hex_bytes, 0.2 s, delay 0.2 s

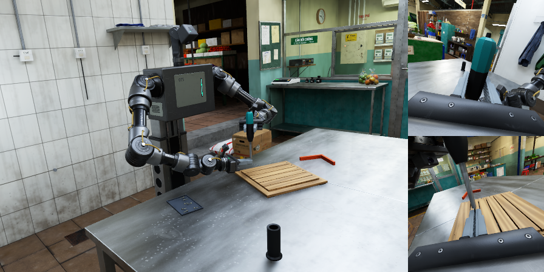R 178 492 1361, 94 10 32, 32 0 -95, 2. L 186 337 1357, -19 1 -98, -98 0 19, 32. Base. Camera 588, -2 25 97, 100 7 0

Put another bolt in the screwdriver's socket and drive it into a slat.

800800800800800800F827C87F3803800800800FEE800800800
